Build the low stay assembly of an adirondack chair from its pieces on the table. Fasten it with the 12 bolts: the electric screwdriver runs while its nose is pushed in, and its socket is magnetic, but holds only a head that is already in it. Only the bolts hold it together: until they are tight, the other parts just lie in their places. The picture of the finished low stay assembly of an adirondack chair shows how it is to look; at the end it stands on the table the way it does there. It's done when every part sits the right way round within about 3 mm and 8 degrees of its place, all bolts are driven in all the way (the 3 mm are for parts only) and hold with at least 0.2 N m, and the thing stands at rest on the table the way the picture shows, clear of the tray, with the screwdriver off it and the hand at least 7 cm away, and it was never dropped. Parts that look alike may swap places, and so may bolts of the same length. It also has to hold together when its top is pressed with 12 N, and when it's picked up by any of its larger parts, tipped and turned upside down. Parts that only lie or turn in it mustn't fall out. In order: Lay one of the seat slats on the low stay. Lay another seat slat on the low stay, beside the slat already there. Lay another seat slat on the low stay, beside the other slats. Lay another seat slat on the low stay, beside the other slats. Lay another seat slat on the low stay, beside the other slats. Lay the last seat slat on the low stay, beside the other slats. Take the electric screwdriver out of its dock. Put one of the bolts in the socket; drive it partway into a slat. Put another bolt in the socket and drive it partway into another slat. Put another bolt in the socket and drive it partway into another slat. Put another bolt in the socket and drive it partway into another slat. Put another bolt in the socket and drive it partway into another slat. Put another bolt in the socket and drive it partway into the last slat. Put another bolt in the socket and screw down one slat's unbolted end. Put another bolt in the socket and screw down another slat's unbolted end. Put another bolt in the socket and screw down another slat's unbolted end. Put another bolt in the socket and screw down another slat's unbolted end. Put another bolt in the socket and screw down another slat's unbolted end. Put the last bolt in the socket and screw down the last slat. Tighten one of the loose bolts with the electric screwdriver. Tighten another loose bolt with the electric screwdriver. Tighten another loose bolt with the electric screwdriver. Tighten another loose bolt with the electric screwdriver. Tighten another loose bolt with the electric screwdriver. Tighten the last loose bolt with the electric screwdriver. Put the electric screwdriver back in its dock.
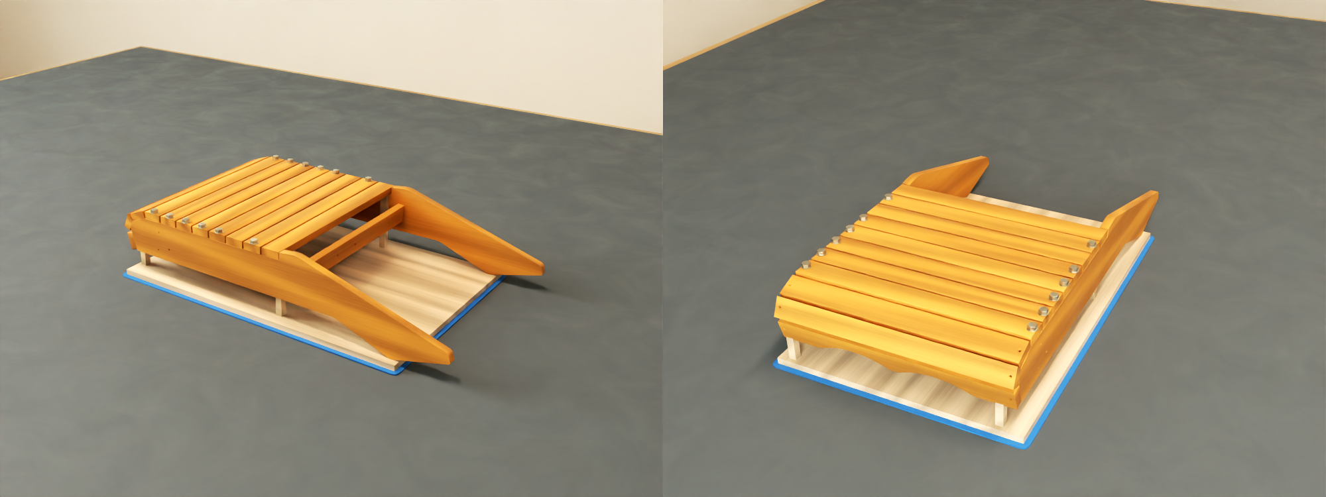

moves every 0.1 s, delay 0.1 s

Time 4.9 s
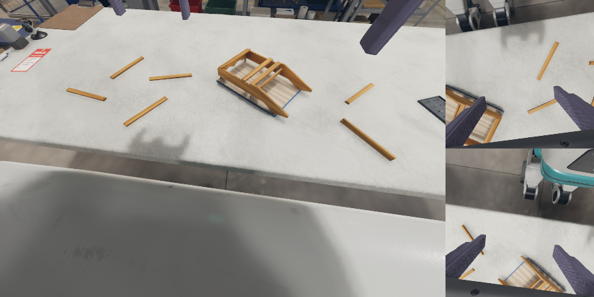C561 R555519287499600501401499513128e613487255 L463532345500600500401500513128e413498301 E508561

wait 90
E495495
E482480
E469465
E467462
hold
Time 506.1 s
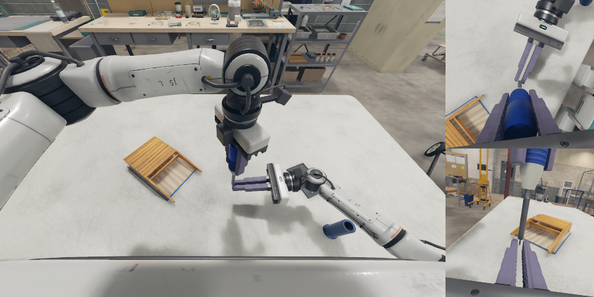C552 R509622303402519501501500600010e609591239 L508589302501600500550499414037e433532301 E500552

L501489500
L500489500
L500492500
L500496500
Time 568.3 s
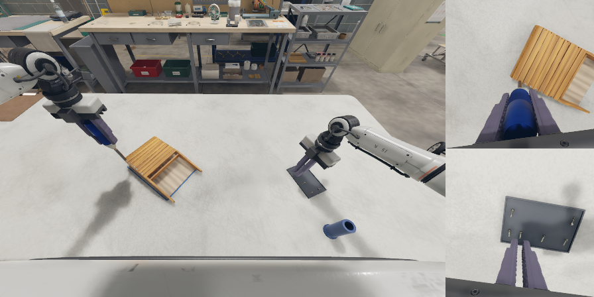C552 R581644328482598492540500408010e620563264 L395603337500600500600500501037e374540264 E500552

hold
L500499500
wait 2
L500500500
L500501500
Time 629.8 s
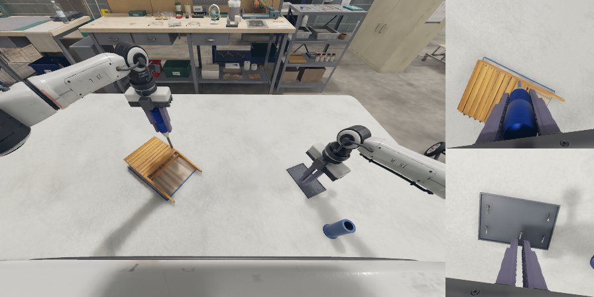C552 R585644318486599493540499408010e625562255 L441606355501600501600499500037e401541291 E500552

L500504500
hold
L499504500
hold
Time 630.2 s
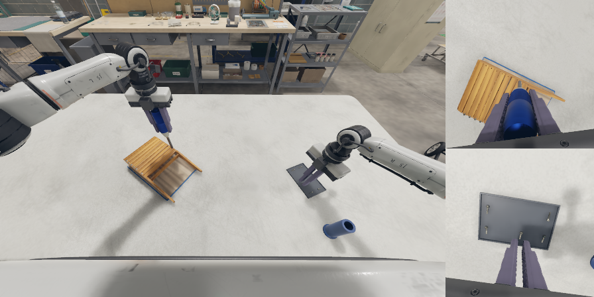C552 R585644318486599493540499408010e625562255 L441606355501600501600499500037e400541291 E500552

hold
L500504500
hold
hold
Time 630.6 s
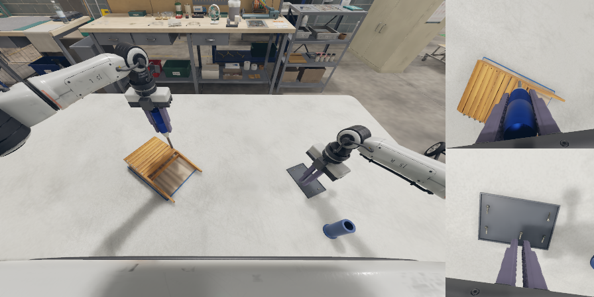C552 R585644318486599493540499408010e625562255 L441606355501600501600499500037e400541291 E500552

L500504501
hold
L500504500
hold
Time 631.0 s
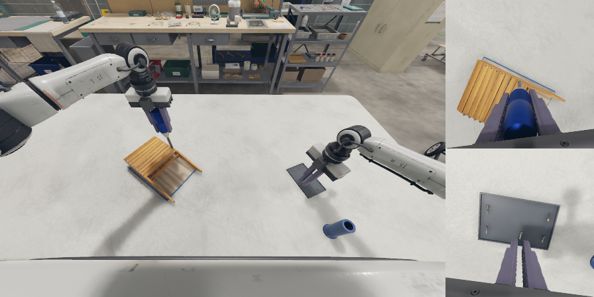C552 R585644318486599493540499408010e625562255 L441606355501600500600499500037e401541291 E500552

hold
hold
L499505500
hold
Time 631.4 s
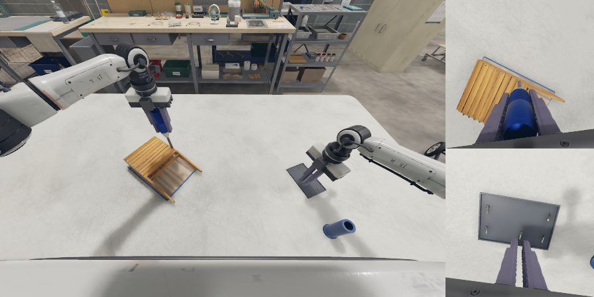C552 R585644318486599493540499408010e625562255 L441606355501600501600499500037e401541291 E500552

L500504500500500500500
hold
hold
Le501512499
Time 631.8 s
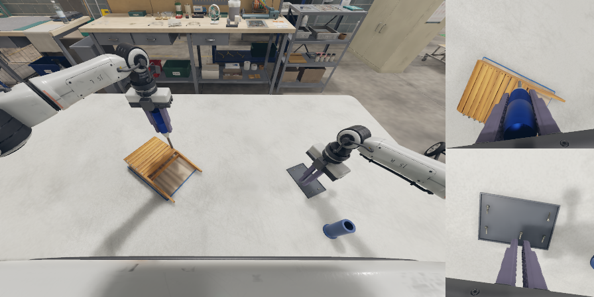C552 R585644318486599493540499408010e625562255 L441606355500600501600500501037e401541291 E500552

hold
hold
hold
hold
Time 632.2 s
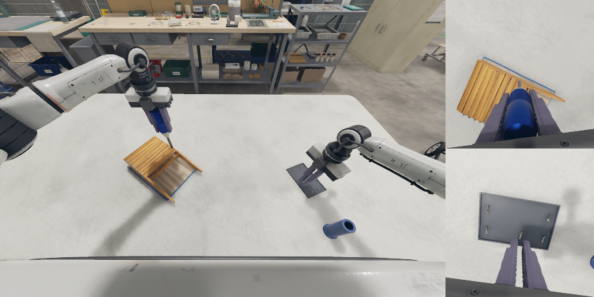C552 R585644318486599493540499408010e626562255 L441606355501600501600499501037e401544291 E500552

hold
hold
hold
hold
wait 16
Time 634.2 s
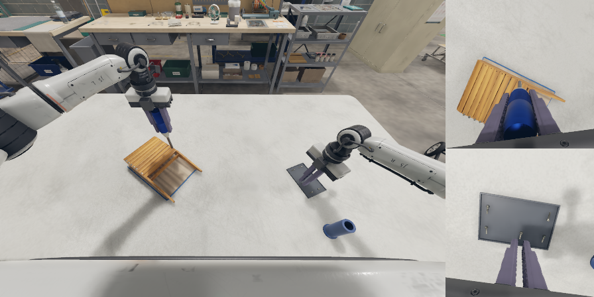C552 R585644318486599493540499408010e626562255 L441606355501600501600499501037e401544291 E500552

hold
hold
hold
hold
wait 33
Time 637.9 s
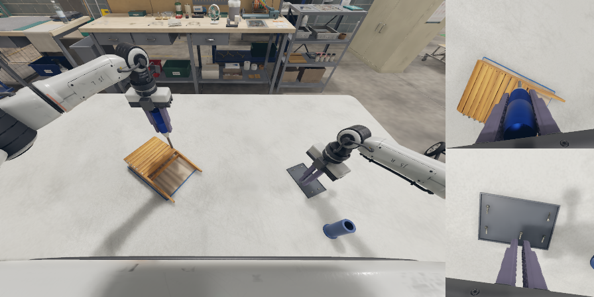C552 R585644318486599493540499408010e626562255 L441606355501600501600499501037e401544291 E500552

hold
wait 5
R500502501500503501500
R501504501499505502500
R501506501499505502500
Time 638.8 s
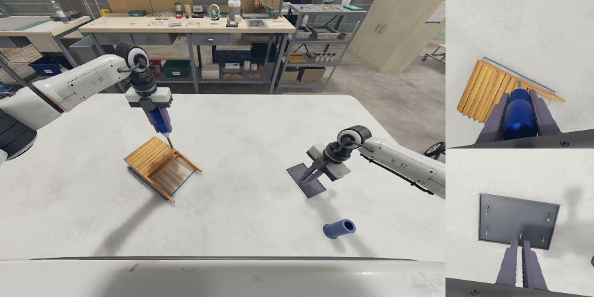C552 R585645318484599493537500407010e626562255 L441606355501600501600499501037e401544291 E500552

R500507501500504502500
R500507501
R501507501500501500500
R500506500
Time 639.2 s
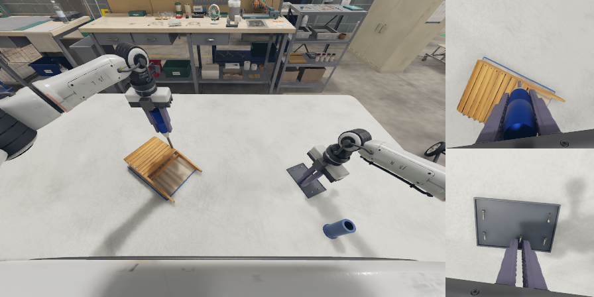C552 R585648318482598494532500405010e625563254 L441606355501600501600499501037e401544291 E500552

R500505500
R500504500
R500503501
hold
hold
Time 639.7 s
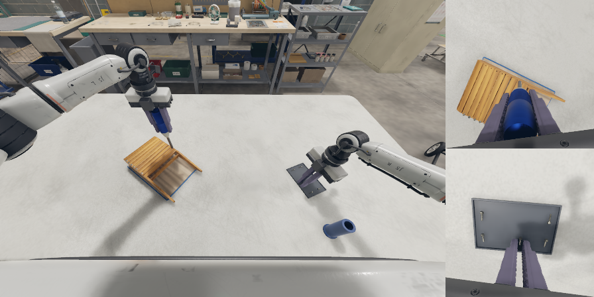C552 R586649318482598494532500405010e625564255 L441606355501600501600499501037e401544291 E500552

R500502500
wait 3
Re498505499
hold
hold
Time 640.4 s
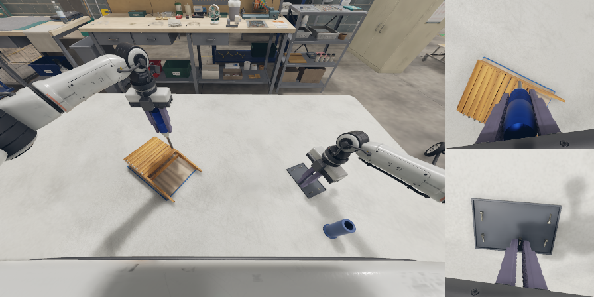C552 R586649318482598494532500405010e625565254 L441606355501600501600499501037e401544291 E500552

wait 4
R500502500500500500491
hold
hold
hold
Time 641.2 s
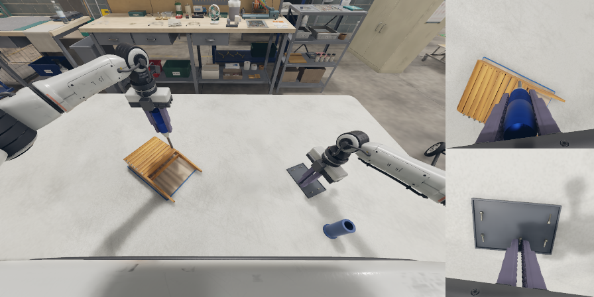C552 R586649318482598494532500405002e625565254 L441606355501600501600499501037e401544291 E500552

hold
hold
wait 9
R499499501 L500502500
R498495501500499501500 L500499500
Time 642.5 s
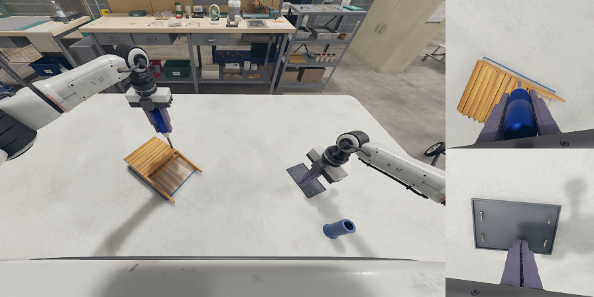C552 R586649318482598494532500405002e625565254 L441606355501600501600499501037e401544291 E500552

R492487500501493504500 L501490499
R483480498504484507500 L503480497
R477482495507477510500 L512477490
R472489494508473513500 L522483482
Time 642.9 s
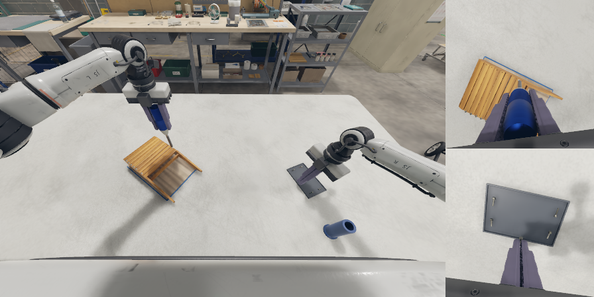C552 R580643318476597494548507412002e626563253 L443600354501600501600499501037e401542290 E500552

R470493495510471514500 L527489478
R470493495511471514500 L528491477
R470493493513472513500 L528492476
R469492494515472513500 L528492477
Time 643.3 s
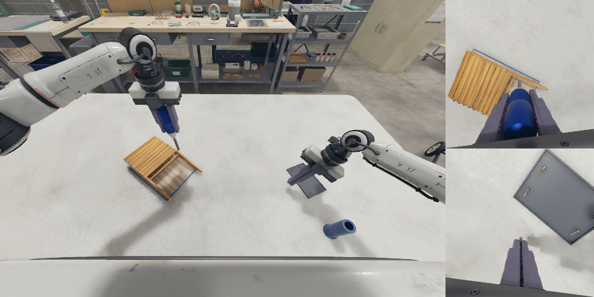C552 R567639315459591495576531443002e627564251 L454596344500600501600500501037e401541291 E500552

R470492494516473513500 L529491478
R470492494516474514500 L529491478
R470492494518474513500 L528492477
R470492494519475513500 L528492478e510489506
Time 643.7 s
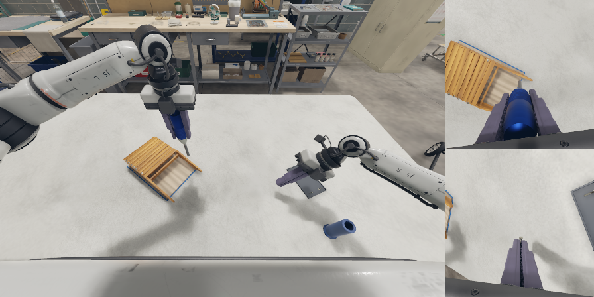C552 R553635312443582496582556488002e626565249 L467593334500600501600500501037e404541293 E500552

R470492494520476513500 L528492478
R471492495522477513500 L528492477
R471492495523478513500 L528492477
R470491495524479513500 L528491477e516488507
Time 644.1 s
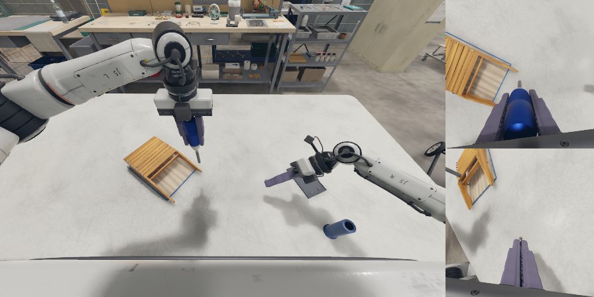C552 R540632310429571498565566536002e625569247 L479590324500600501600500501037e409538295 E500552

R470492494524480512500 L528491477e516481506
R471492495525481512500e491513495 L527492477
R471491494526482512500 L528492478
R472491494527484512500 L528493477
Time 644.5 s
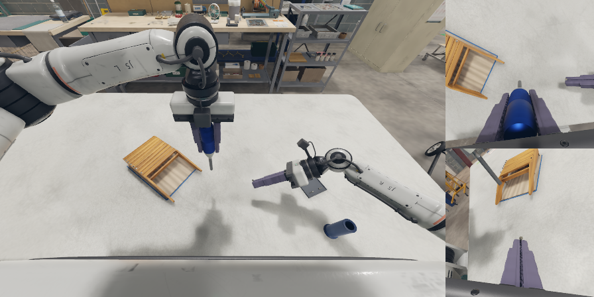C552 R527627307418557499536555575002e622576245 L492586314500600501600500501037e417532298 E500552

R472492494528485512500 L528493477
R472491495529487512500 L527491478
R476493495525489510500 L523493481
R480493496520492508500 L519496485
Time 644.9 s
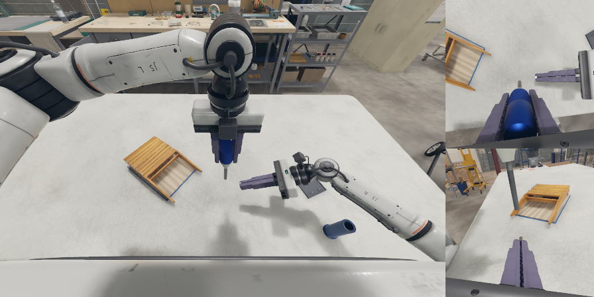C552 R514624304408540501508518598002e615585241 L505583303500600501600500500037e430529301 E500552

R486495497515494506500 L512501491
R490497497510496504500 L506505496
R494499499506498503500 L502505499
R497499500503499501500 L500503500
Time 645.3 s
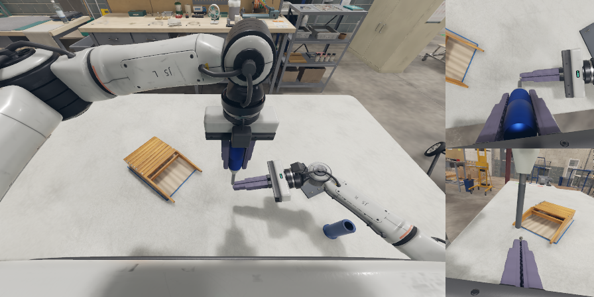C552 R509622302406533501501502600002e612589240 L509585301501600500600499501037e433529301 E500552

R499499499501499500500
hold
R500500500
hold
hold
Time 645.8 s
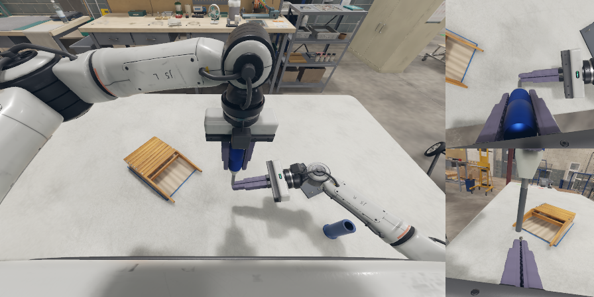C552 R509622302406533500500500600002e612589240 L509586301501600500600499500037e433530301 E500552

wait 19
L500500502
L500503504
L500505504
L500504503
